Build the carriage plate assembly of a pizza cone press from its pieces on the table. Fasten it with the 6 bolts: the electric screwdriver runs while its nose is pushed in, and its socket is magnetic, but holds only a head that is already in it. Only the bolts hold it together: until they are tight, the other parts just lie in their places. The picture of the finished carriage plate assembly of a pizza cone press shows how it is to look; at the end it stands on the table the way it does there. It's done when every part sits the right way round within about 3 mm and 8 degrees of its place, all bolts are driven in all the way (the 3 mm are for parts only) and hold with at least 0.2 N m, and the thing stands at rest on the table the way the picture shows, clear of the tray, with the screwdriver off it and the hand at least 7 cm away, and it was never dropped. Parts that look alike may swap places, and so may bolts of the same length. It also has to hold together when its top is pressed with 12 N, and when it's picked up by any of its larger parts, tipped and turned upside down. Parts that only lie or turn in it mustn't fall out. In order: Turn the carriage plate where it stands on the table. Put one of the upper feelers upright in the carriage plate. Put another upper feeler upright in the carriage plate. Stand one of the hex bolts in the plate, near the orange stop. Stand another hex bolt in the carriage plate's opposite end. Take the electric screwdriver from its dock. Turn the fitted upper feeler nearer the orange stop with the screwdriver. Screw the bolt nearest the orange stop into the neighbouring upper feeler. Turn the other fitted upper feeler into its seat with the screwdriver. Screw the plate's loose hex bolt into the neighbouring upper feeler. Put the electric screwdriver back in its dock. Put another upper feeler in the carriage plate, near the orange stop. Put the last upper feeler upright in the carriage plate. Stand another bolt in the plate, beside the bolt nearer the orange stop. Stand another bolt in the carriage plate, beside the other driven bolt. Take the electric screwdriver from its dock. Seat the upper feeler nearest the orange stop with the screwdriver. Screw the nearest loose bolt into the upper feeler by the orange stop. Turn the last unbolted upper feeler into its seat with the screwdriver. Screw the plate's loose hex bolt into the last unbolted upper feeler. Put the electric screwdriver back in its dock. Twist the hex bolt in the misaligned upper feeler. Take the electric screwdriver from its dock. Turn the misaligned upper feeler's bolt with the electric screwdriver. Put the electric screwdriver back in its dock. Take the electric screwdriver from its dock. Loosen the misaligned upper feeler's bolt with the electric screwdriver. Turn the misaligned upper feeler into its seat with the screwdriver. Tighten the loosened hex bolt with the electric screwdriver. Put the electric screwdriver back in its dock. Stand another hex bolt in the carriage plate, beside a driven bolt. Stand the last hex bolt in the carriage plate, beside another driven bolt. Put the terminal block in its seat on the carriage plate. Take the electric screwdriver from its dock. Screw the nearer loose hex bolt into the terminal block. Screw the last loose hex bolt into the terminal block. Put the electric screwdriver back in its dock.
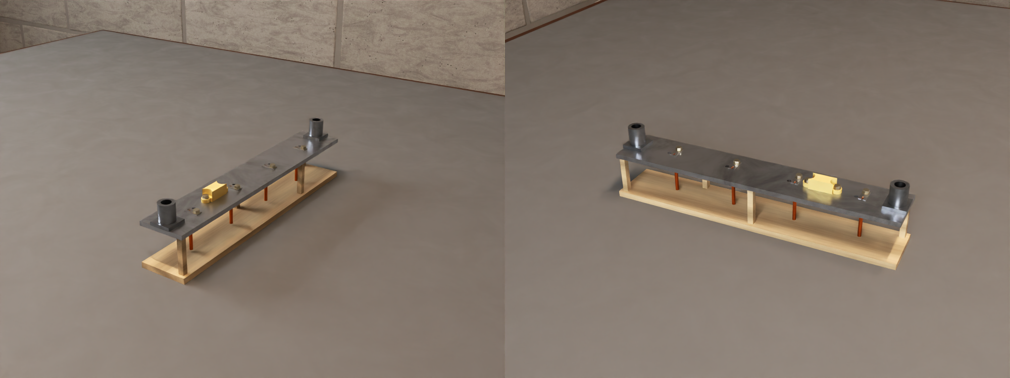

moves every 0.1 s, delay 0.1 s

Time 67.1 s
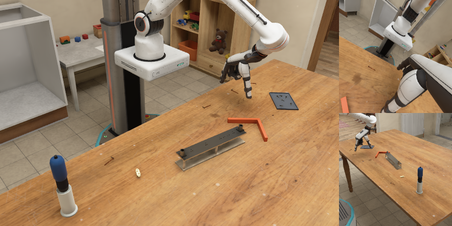C534 R572657541501600498445502583099t521484675i522648676m509562606r486557594l470555585e525553579

hold
hold
hold
hold
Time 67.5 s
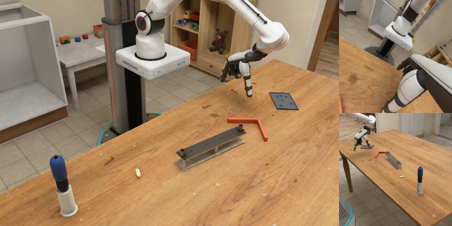C534 R574657544501600499445502583099t521484675i522648676m509562606r486557594l470555585e526553581

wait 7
R499498500t500508502i500490502
R499495500t500514502i500485502
R500493502500498500500t500515501i500484501
R500494506498494500500t500510500i500489500
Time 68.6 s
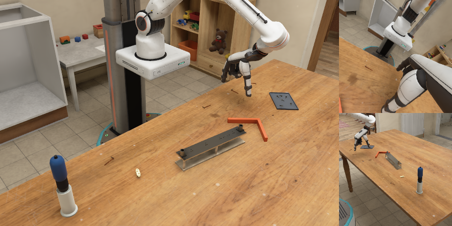C534 R574657545502600499445502583092t521489676i522641678m509562606r486557594l470555585e525553582

R499497511497489501500t500508499i500490499
R499501514496486501500t500511500i500489500
R499505514496484501500t500511500i500488500
R499506514496483501500t500511500i500487494
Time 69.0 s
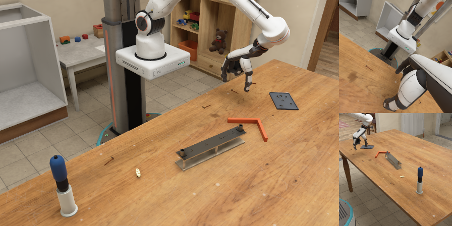C534 R574655548501600496435504576068t522504677i522624678m509562606r486557594l470555585e526550587

R498506513496483501500t500510500i500488489
R498506513497483501500t500509496i501488481
R499507513497483501500t500509491i502489484
R500506513497483501500t501510483i502490491
